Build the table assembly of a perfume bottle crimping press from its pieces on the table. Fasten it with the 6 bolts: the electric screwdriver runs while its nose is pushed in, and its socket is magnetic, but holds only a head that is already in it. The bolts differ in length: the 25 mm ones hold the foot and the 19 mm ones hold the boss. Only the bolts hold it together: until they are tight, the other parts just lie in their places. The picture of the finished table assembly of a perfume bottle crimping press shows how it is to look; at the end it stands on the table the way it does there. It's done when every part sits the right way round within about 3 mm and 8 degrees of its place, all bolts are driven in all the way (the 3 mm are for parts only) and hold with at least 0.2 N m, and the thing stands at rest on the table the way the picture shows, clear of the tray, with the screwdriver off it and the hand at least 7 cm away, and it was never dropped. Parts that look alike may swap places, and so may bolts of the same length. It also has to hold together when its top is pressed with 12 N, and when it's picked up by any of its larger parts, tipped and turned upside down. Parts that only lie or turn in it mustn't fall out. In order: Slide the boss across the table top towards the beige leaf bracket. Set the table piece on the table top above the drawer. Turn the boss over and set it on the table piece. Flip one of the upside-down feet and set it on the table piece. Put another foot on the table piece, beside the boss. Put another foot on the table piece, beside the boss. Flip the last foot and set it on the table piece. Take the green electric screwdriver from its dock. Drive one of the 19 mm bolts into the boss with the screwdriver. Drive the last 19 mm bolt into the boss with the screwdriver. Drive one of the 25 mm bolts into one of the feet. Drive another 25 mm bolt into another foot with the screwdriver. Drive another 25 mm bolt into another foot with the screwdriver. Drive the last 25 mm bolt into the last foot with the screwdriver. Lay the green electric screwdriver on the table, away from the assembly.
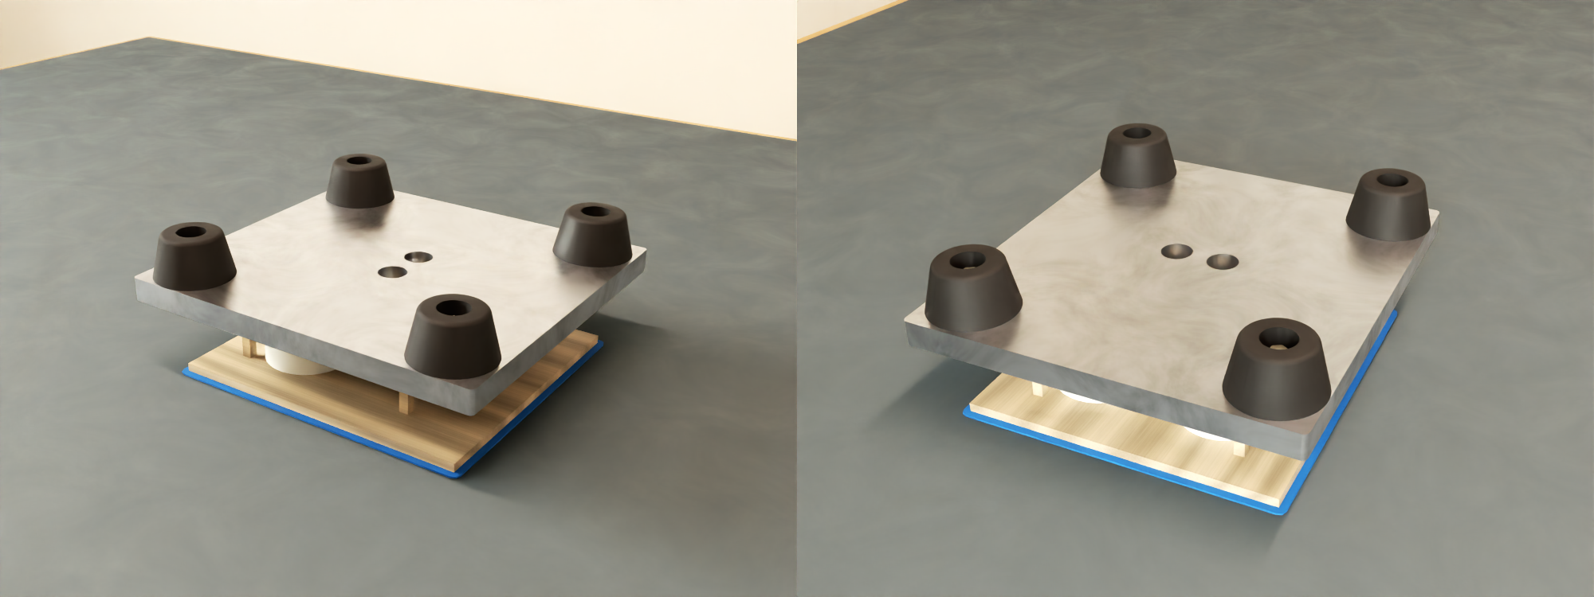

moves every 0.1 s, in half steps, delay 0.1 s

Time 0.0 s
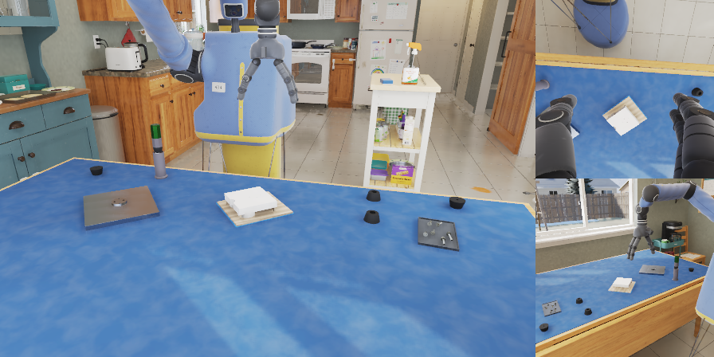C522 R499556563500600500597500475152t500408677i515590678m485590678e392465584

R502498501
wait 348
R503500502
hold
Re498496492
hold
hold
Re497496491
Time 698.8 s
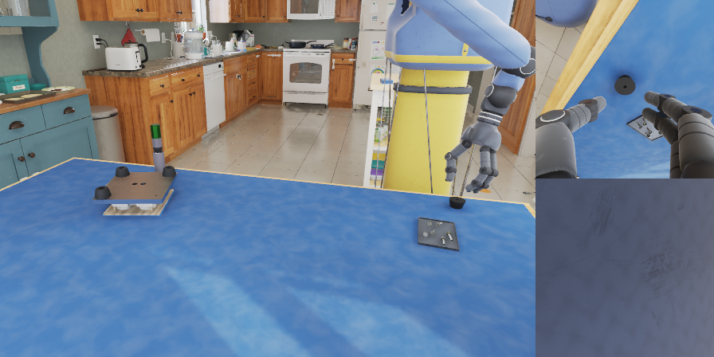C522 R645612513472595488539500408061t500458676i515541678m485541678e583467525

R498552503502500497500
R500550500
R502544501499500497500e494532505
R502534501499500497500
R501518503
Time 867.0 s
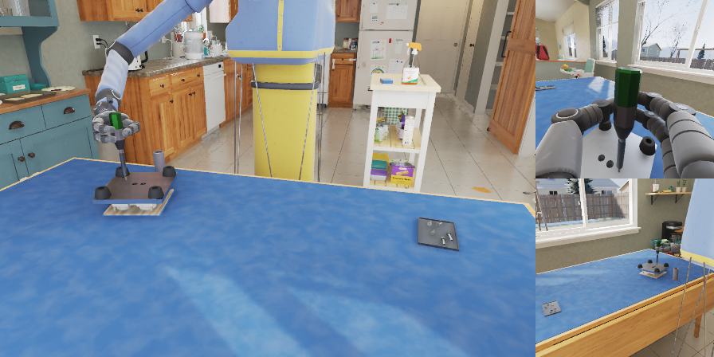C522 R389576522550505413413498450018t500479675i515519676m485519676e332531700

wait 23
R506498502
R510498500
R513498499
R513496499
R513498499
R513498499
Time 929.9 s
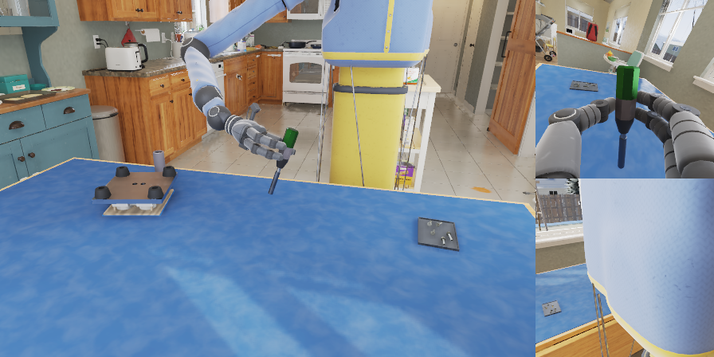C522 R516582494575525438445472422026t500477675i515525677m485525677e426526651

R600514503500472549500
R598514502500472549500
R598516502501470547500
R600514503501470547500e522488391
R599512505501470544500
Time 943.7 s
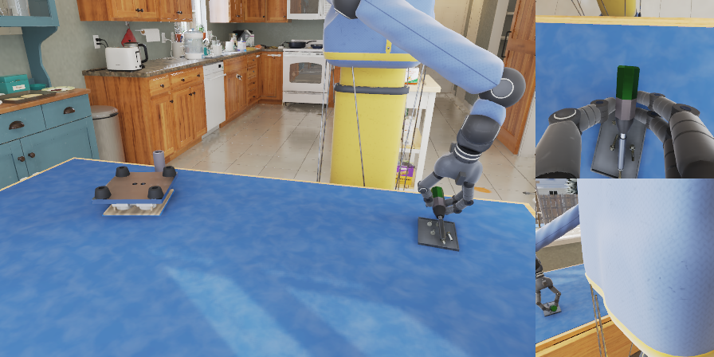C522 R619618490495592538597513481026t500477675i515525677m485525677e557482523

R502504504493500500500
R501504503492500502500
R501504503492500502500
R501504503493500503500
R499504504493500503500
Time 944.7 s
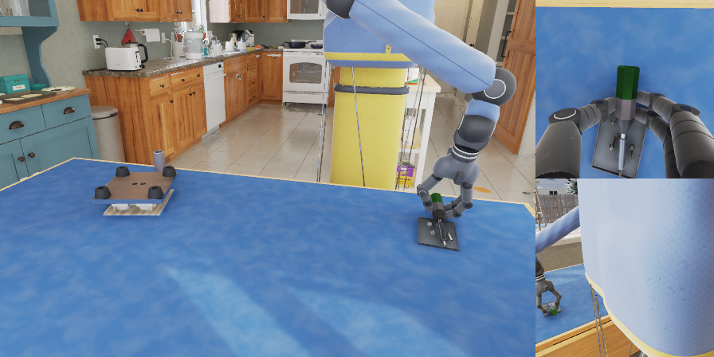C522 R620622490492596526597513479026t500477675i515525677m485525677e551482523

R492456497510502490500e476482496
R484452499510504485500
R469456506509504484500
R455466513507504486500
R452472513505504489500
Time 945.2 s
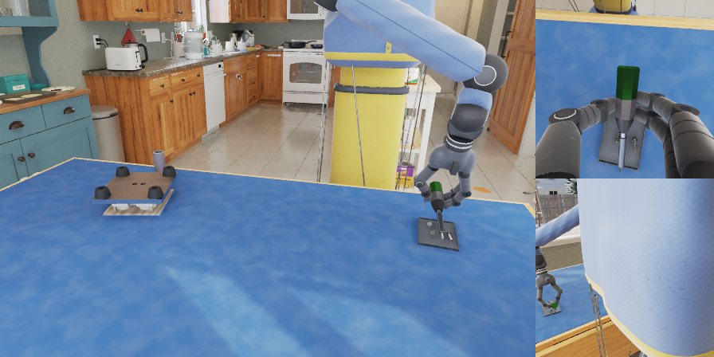C522 R615612491503594533597504478026t500477675i515525677m485525677e535477523

R457476514506502492500
R473482511
hold
hold
R503498502
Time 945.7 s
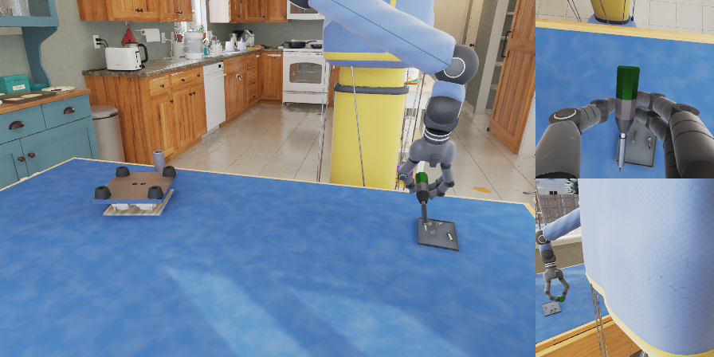C522 R608608493508593536597500477026t500477675i515525677m485525677e526476523

hold
hold
hold
hold
hold
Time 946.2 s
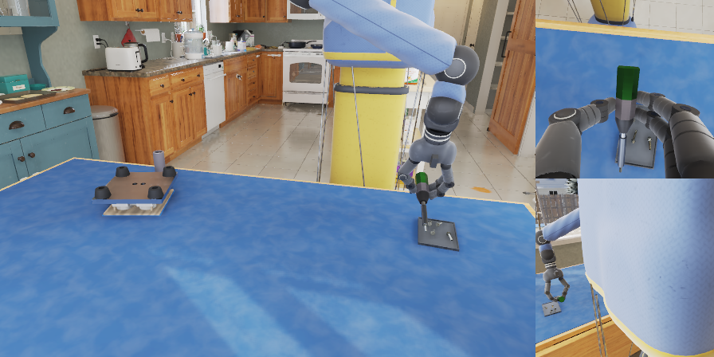C522 R607608493508593536597500477026t500477675i515525677m485525677e526476523

hold
hold
hold
hold
hold
hold
hold
hold
hold
Ri500478491
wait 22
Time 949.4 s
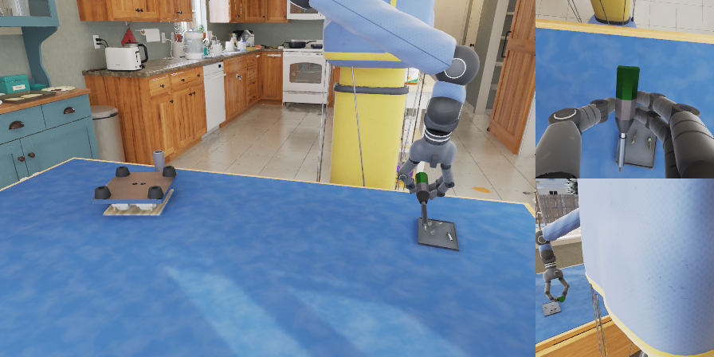C522 R608608493508593536597500477026t500477675i515525677m485525677e526476523

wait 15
R502486501e501492498
R502472501
R500472500
hold
R502494501
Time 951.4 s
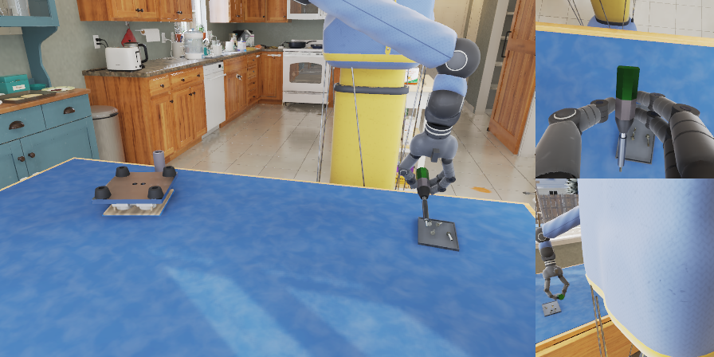C522 R607604493508593536597500477026t500477675i515525677m485525677e525473523

Ri500478492
hold
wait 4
B500497500
B500490500
B500482500
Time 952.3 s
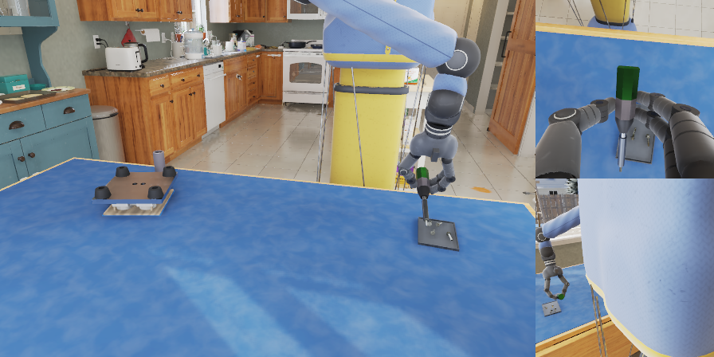C522 R607604493508593536597501477026t500477675i515525677m485525677e523473524

B499474500
R496496502498502499500 B499467500
B499460500
B499454499
B499449499
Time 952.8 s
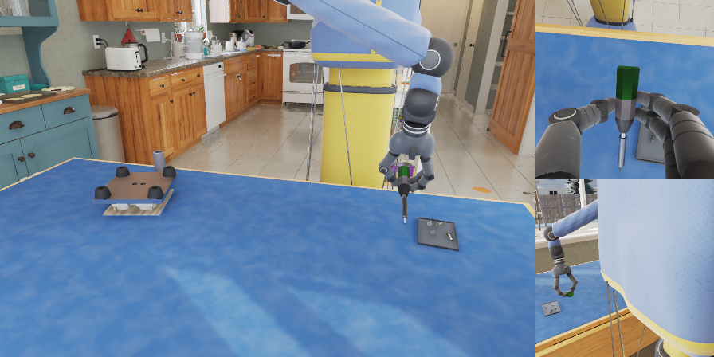C522 R590604498508593535597500476026t500477675i515525677m485525677e504473529

B499445500
B499441500
B499439499
B499438499
B498438500
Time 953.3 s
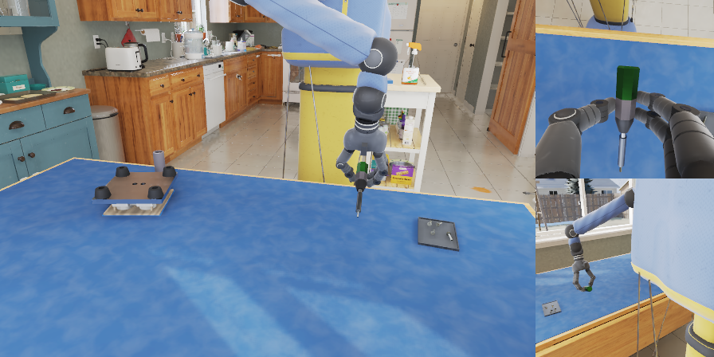C522 R560604507509593535597500476026t500477675i515525677m485525677e474473539

B498439500
B499441499
R502496501 B499444499
B499448500
B499453500
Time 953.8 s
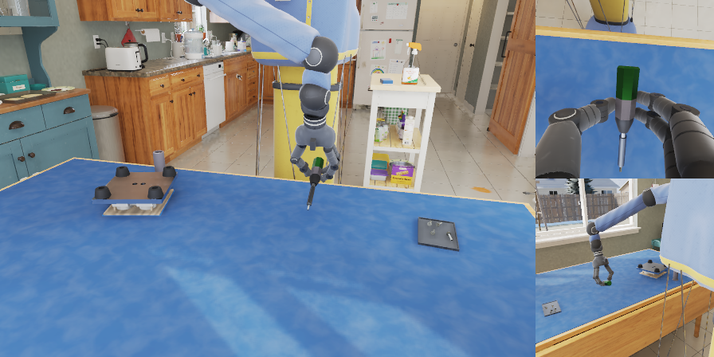C522 R529604516509593535597500476026t500477675i515525677m485525677e444474548

B499459499
B499465499
B500472500
B500480500
B500488500
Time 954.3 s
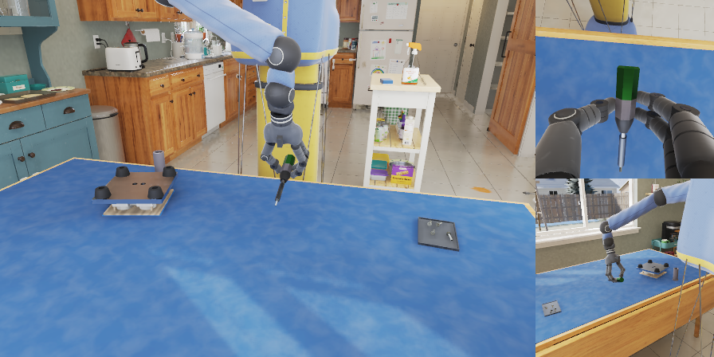C522 R511604522509593535597500476026t500477675i515525677m485525677e428474553

hold
hold
hold
hold
hold
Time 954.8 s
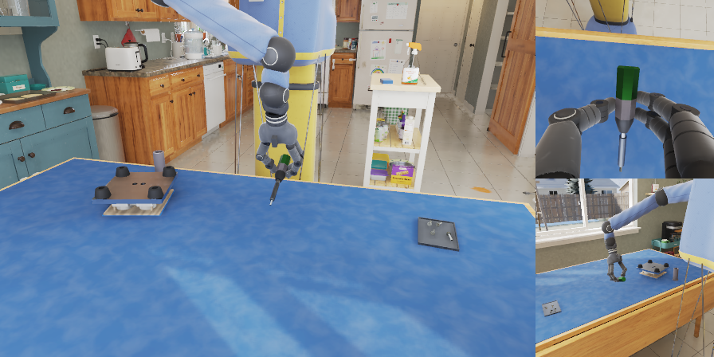C522 R510604522509593535597500476026t500477675i515525677m485525677e426473553

hold
hold
hold
hold
hold
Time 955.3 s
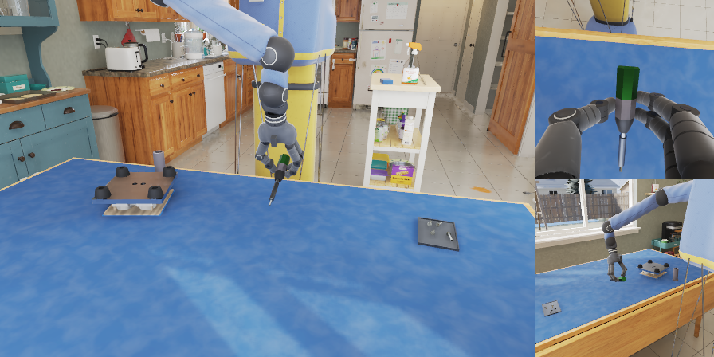C522 R509604522509593535597500476026t500477675i515525677m485525677e426473553

hold
hold
hold
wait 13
R485490504497510498500
R465484505493524493500
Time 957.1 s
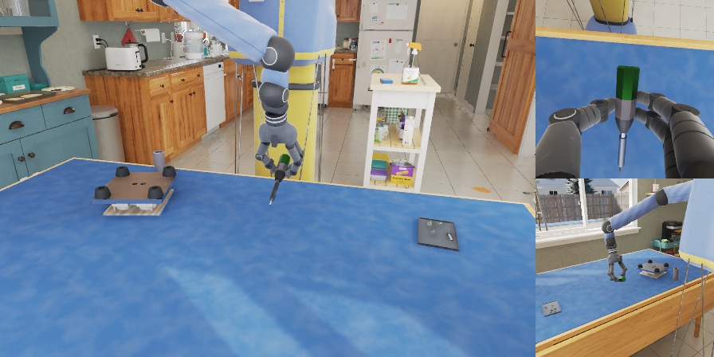C522 R508604522510593534596499473026t500477675i515525677m485525677e423474554

R447480507489534488500e367502535
R438478508489538485500
R437476507488540482500
R438476508488542482500e354522571
R440476510487542484500
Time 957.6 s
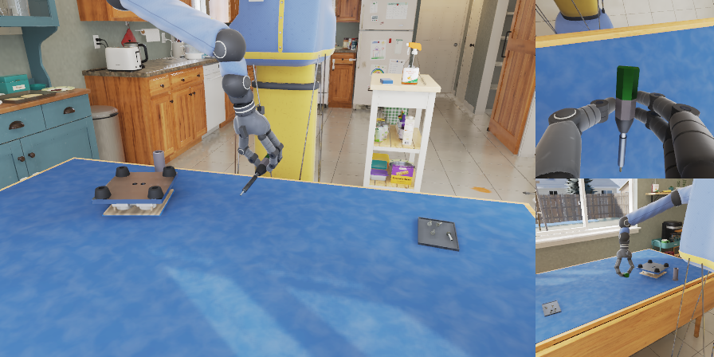C522 R493599523532593517580483443026t500477675i515525677m485525677e385476568

R438478508487544484500
R434480508488546482500
R429480507486546481500e375534608
R428480509485548480500
R431478508485548480500
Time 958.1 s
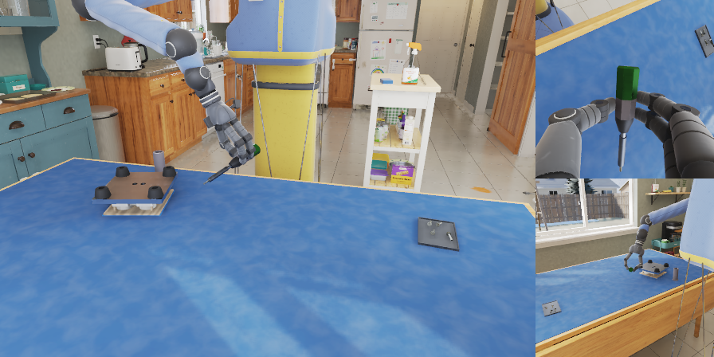C522 R475594524547587488546464419026t500477675i515525677m485524677e351484595

R429476507486548481500e407530621
R431476508488546479500
R431478508488544475500
R429480507489540470500e432530630
R428480506491536464500
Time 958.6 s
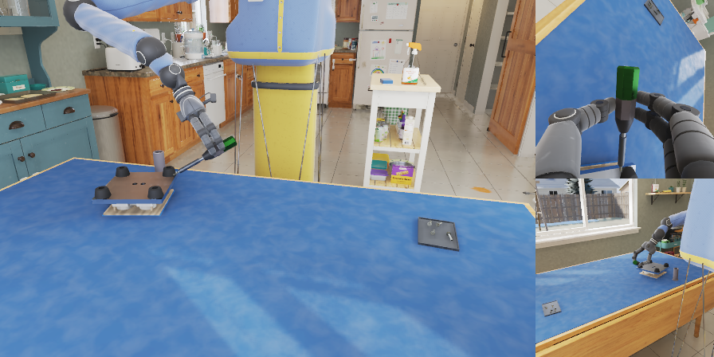C522 R456588525553574458500451413026t500477675i515525677m485524677e330492627

R431478506492532458500
R431480508492528455500
R431480508493526454500e469522612
R431480508493526454500
R431480508494526452500
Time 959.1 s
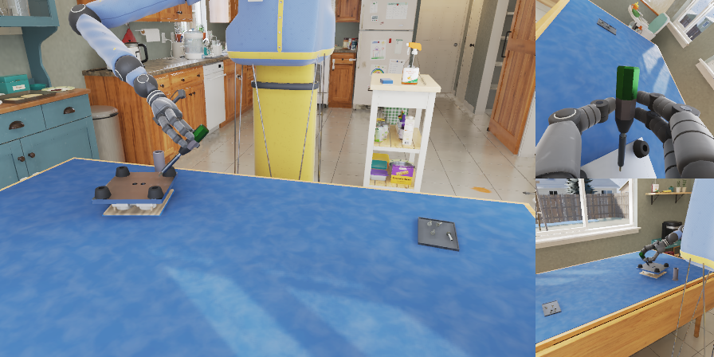C522 R437582526563548439458455421026t500477675i515525677m485524677e320498657

R431482508492526451500
R431482508491528453500e496526570
R434482508491528453500
R432480507493526454500
R434482508493526454500
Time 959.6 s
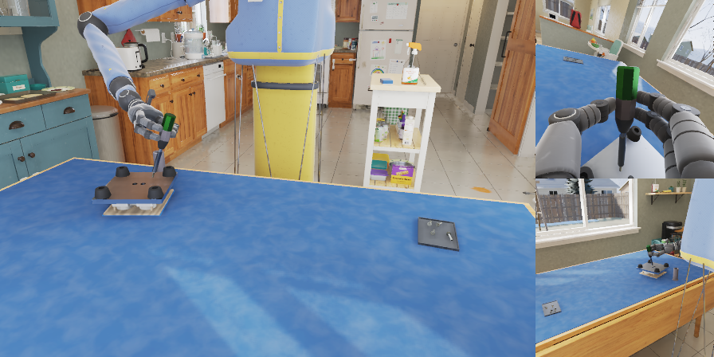C522 R418576527561517422426478437026t500477675i515525677m485524677e318504676

R437482507493526454500
R447488507494524459500
R468504504494516474500
R490520500496508488500e513528495
R503516499
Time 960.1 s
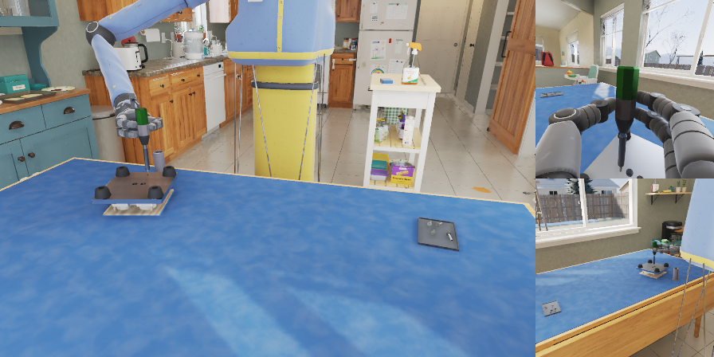C522 R405575528549498413413499451026t500477675i515525677m485524677e321512682

R504504498
hold
hold
hold
hold
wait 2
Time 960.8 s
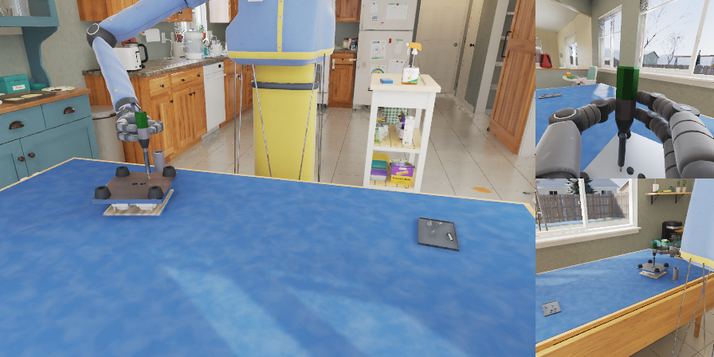C522 R405576527549497413413500451026t500477675i515525677m485525677e322513682

hold
hold
hold
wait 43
R501496498
R498496496
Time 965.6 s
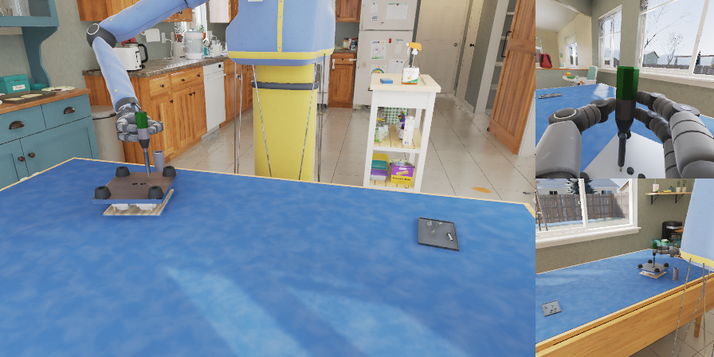C522 R405576527549497413413500451026t500477675i515525677m485524677e322513681

R495498494
R493498493
R493498493
R495498494
R495498494
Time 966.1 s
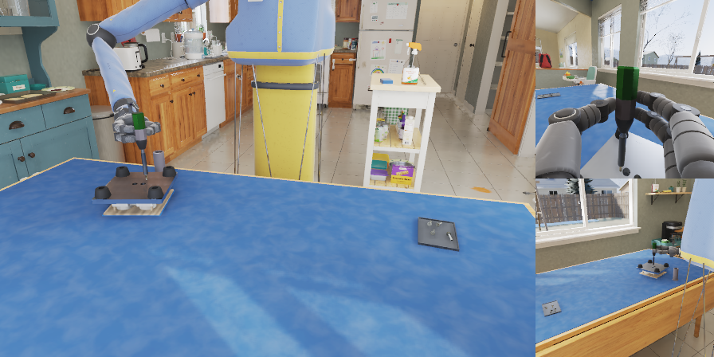C522 R403577525549497413413500451026t500477675i515525677m485525677e322514681

R495498494
R496500495
R496500495
R497502498
R500506500
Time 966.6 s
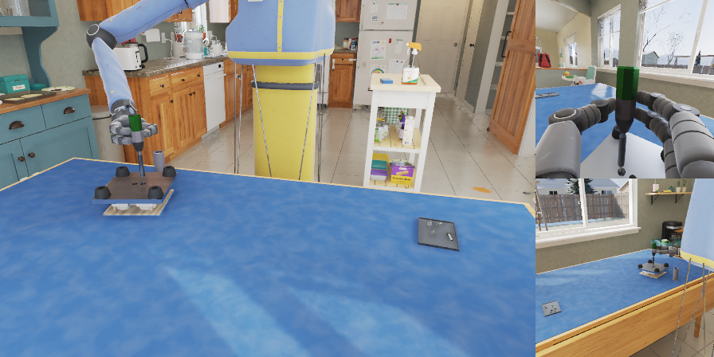C522 R401578523549497413413500451026t500477675i515525677m485525677e322514680

R503508502
R504508501
R503504499
hold
hold
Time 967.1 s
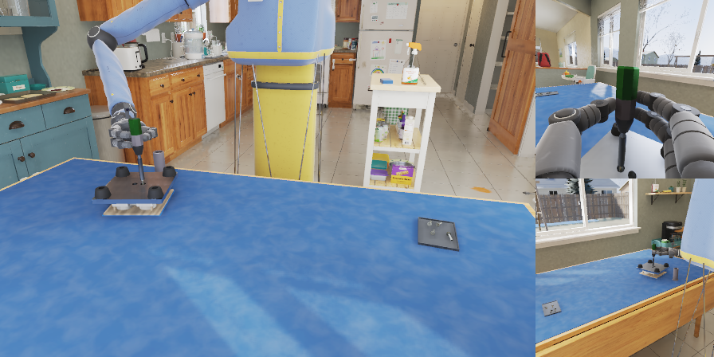C522 R401581523549497413413500451026t500477675i515525677m485525677e323516679

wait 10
R503498502
R503500502
R503502502
R502502501
R502502501
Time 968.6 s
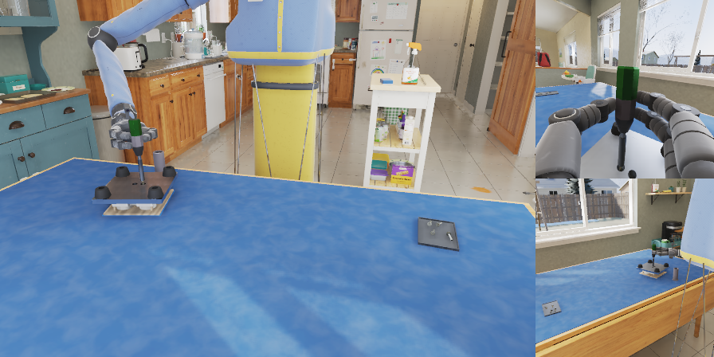C522 R401581523549497413413500451026t500477675i515525677m485524677e323516679

R503502502
R503502502
R503502499
R503504499
R502496501
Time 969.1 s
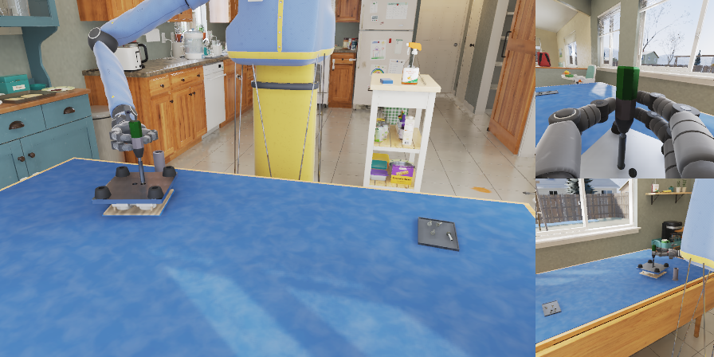C522 R401583523549497413413500451026t500477675i515525677m485524677e324517679

hold
hold
hold
hold
hold
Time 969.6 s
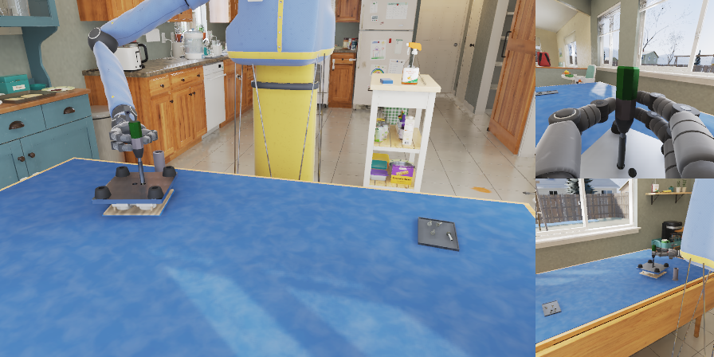C522 R401583523549497413413500451026t500477675i515525677m485524677e324517679

hold
hold
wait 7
R503500502
R502504504
R502506504
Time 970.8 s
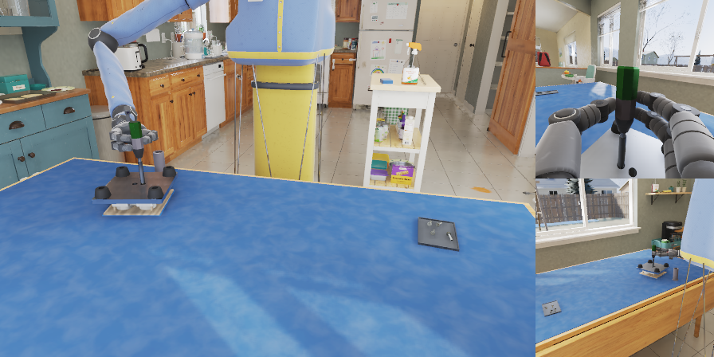C522 R401583523549497413413500451026t500477675i515525677m485525677e324518679

R503502502
R504500501
R504498501
hold
R505496503
R504496505
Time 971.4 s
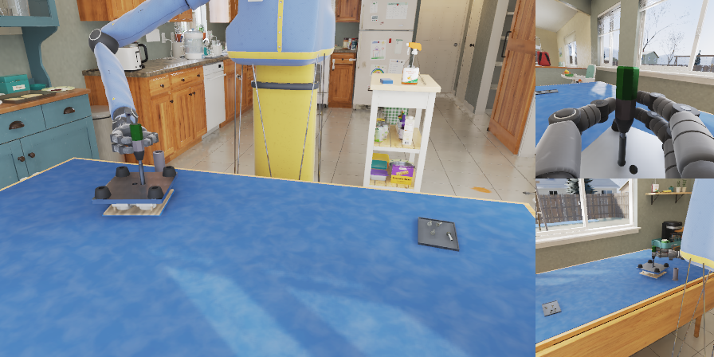C522 R401585523549497413413500451026t500477675i515525677m485525677e324518679

R501496506
hold
R501496503
R500496500
hold
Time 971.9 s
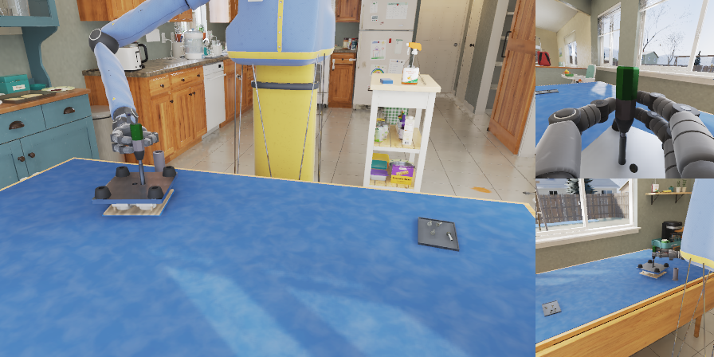C522 R401585524549497413413499451026t500477675i515525677m485525677e324518679

R501494498
hold
hold
R505496503
hold
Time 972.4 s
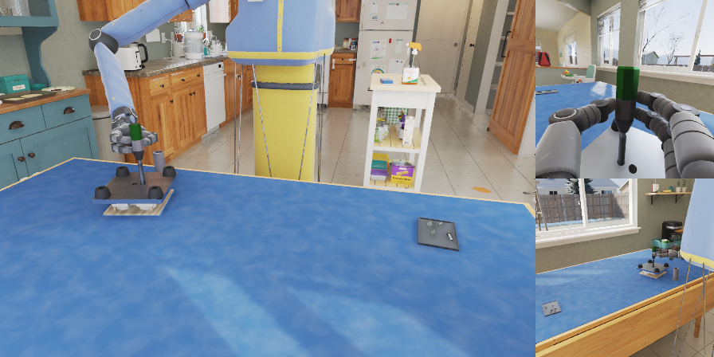C522 R401585524549497413413500451026t500477675i515525677m485525677e324518679

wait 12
R502498501
R503500499
R503502499
R503502499
R502502501
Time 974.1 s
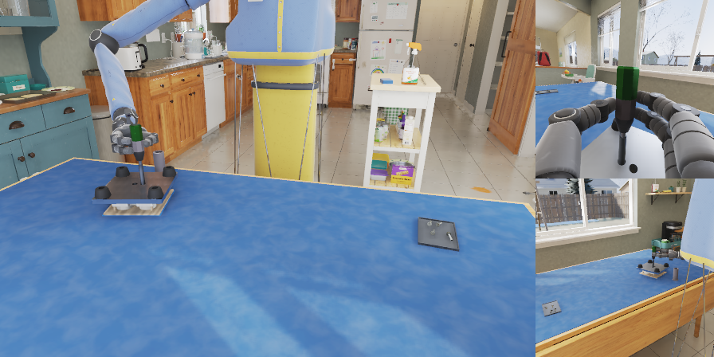C522 R401586523549497413413500451026t500477675i515525677m485525677e325519679

hold
R502502501
R502496501
hold
hold
